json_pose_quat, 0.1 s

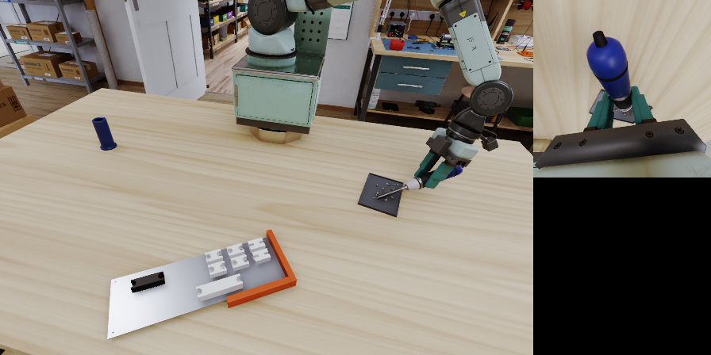R 243 444 815, 12 -26 -96, 90 43 0, 32. Camera 897 161 1247, -77 -16 -61, -23 97 3
{"arm": {"position": [0.243, 0.444, 0.815], "rotation": [0.121, 0.528, 0.837, -0.077], "gripper": 0.032}}

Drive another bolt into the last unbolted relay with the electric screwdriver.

{"arm": {"position": [0.247, 0.439, 0.814], "rotation": [0.115, 0.528, 0.838, -0.074], "gripper": 0.000}}
